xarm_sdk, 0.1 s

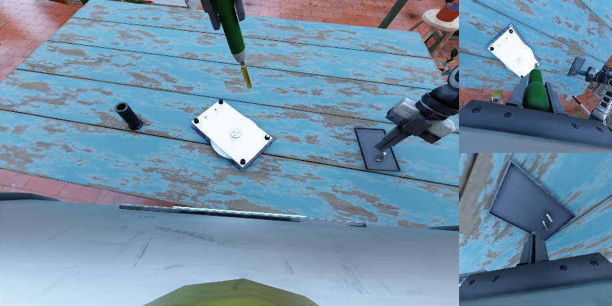R 363 -415 809, -23 20 -95, -64 -77 0, 3. L 436 31 1080, -7 -34 -94, 2 -94 34, 34. Base. Head 4 64. Camera 102 4 1235, 44 3 -90, 7 -100 0
right.set_servo_cartesian([363.1, -415.0, 808.8, -179.9, 17.8, -40.0])
right.set_gripper_position(21)
left.set_servo_cartesian([435.6, 31.2, 1079.5, 159.8, 4.1, -0.5])
left.set_gripper_position(266)
base.move(0.0, 0.0, 0.0)
head.move(4.0, 64.1)

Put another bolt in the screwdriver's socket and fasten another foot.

right.set_servo_cartesian([370.6, -421.5, 836.8, -179.9, 17.8, -40.1])
right.set_gripper_position(0)
left.set_servo_cartesian([435.5, 31.3, 1080.4, 159.8, 4.1, -0.5])
left.set_gripper_position(0)
base.move(-0.2, 0.0, 0.0)
